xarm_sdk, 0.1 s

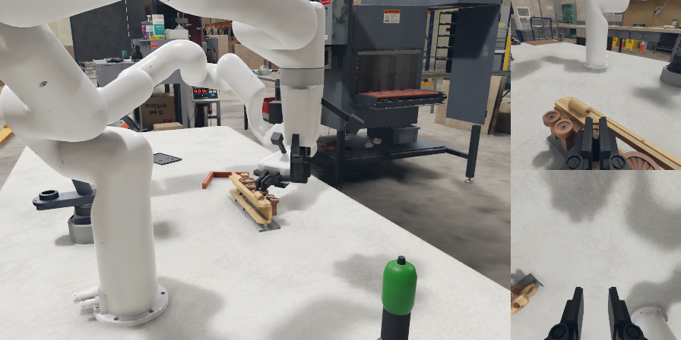R 379 -340 979, 1 0 -100, -60 -80 0, 26. L 430 -31 848, -77 -62 -15, -63 77 3, 6. Camera 37 -1019 1201, 34 90 -29, 94 -35 -1
right.set_servo_cartesian([379.1, -340.2, 978.7, -179.9, -0.3, -36.5])
right.set_gripper_position(248)
left.set_servo_cartesian([429.8, -30.6, 847.6, 168.2, -81.4, -129.1])
left.set_gripper_position(60)

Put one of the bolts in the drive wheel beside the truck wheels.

right.set_servo_cartesian([379.2, -340.3, 978.8, -179.9, -0.3, -36.6])
left.set_servo_cartesian([429.8, -31.1, 848.0, 168.6, -81.4, -129.5])
left.set_gripper_position(57)
